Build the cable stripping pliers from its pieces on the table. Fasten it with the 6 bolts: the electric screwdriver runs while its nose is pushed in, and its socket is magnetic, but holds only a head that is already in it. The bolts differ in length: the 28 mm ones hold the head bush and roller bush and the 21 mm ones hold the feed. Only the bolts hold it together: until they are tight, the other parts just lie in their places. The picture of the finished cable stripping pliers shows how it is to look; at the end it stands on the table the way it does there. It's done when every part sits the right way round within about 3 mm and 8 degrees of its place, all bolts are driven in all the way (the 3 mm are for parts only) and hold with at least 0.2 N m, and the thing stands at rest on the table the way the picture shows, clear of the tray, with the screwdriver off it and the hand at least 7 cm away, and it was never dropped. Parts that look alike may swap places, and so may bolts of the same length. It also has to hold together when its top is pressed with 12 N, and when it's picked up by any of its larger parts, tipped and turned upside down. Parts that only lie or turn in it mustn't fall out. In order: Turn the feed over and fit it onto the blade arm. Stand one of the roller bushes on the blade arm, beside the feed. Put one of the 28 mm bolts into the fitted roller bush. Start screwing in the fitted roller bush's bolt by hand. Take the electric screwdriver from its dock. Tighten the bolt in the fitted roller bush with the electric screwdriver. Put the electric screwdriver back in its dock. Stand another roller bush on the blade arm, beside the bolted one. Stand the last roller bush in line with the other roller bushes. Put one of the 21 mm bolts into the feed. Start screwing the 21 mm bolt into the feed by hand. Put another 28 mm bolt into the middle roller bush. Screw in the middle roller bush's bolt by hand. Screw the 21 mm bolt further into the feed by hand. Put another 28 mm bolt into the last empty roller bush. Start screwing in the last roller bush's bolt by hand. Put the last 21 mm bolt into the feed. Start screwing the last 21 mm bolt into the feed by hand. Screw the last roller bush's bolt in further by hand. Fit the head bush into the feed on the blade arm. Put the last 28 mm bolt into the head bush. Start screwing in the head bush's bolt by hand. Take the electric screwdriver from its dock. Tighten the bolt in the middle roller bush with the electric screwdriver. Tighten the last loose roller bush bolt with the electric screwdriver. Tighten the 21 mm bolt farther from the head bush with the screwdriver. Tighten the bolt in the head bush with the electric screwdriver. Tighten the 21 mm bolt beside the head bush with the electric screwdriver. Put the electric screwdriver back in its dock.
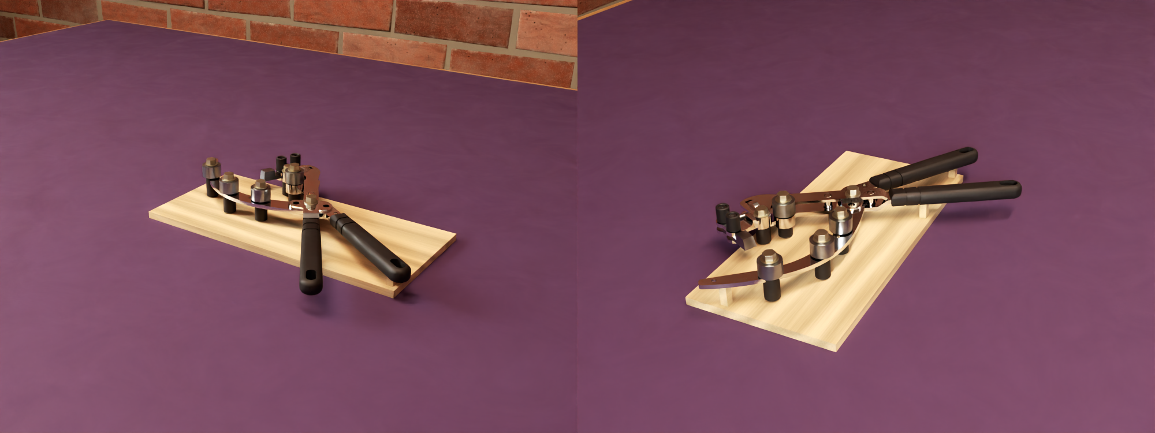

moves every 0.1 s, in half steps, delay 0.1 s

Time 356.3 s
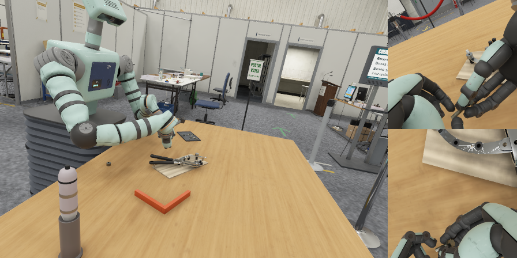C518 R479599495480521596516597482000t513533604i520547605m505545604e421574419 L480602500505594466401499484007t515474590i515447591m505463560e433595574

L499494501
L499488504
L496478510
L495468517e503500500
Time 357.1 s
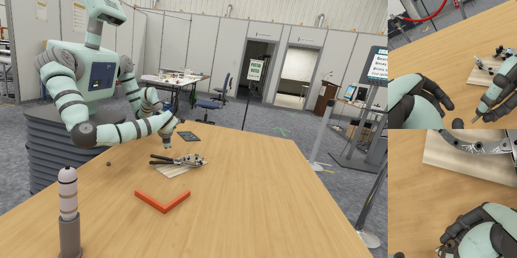C518 R479599495480521596516597482000t513533604i520547605m505545604e421574419 L479593505505594465401499484007t515474590i515446591m505463562e434594574

L497492503
hold
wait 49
Lt499499500i500502500
L499496499499498499500t500497499
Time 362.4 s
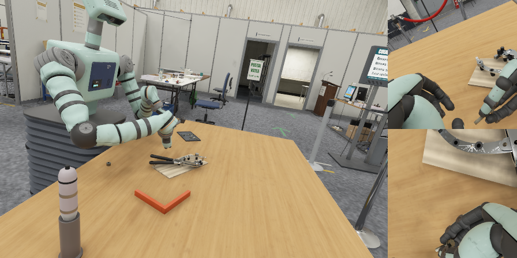C518 R479599495480521596516597482000t513533604i520547605m505545604e421574419 L479592505505594466401499484007t515474590i515446591m505463562e434595574

R501494499496500499500 L500498497496496499500t500493498i501506498m500500498
R511486497489496498500 L504502493489494498500t501489495i502510495m500500497
R520480496481492496500e534474510 L507506487481490496500t501489496i502510495
R524478498474490492500 L509512484476486494500t499504502i499496502m500500502e508496527
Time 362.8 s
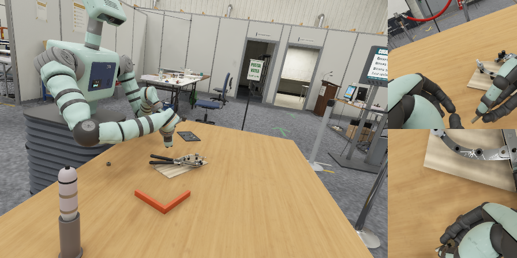C518 R482597494478529593518595474000t513533603i519547605m505545604e425570420 L480593503509591458402500479000t515465587i516455588m505463559e434594575

R528478496470488491500 L511514483471482493500
R531480493467488491500 L511514483468482490500
R531486493467488491500 L508514480468482490500
R530492495467488488500 L509516478470482488500
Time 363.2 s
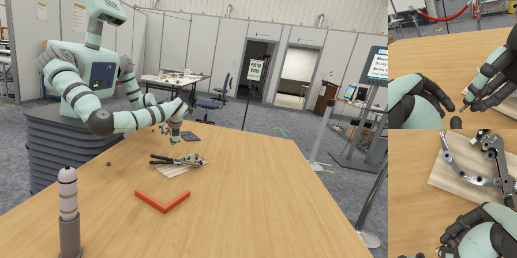C518 R489595492472552581527585455000t513533603i519547605m505545604e435560423 L484597498521578441406500465003t514472590i515448591m505463562e433595580

R530492495468488487500 L512516478471482487500e496502510
R531492493468488487500 L511518480470482486500t501501500
R531494493468488487500 L511518480471482484500e479510494
R531494493470488486500 L508516480475484485500e468514481
